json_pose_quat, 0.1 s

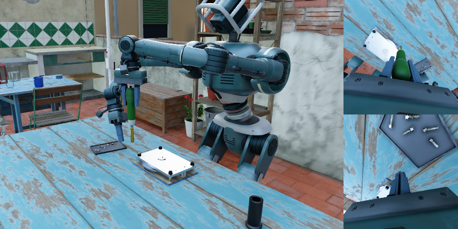R 463 -242 62, 7 41 -91, -68 -65 -34, 3. L 521 -61 278, 0 0 -100, 50 -87 0, 34. Base. Camera 1112 856 567, -62 -72 -30, -76 65 1
{"right": {"position": [0.463, -0.242, 0.062], "rotation": [0.206, -0.906, 0.366, 0.046], "gripper": 0.003}, "left": {"position": [0.521, -0.061, 0.278], "rotation": [0.001, -0.967, -0.256, -0.002], "gripper": 0.034}, "base": [0.000, 0.000, 0.000]}

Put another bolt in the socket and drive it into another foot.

{"right": {"position": [0.470, -0.223, 0.067], "rotation": [0.283, -0.935, 0.213, 0.014], "gripper": 0.000}, "left": {"position": [0.521, -0.061, 0.279], "rotation": [0.001, -0.967, -0.256, -0.003], "gripper": 0.000}}
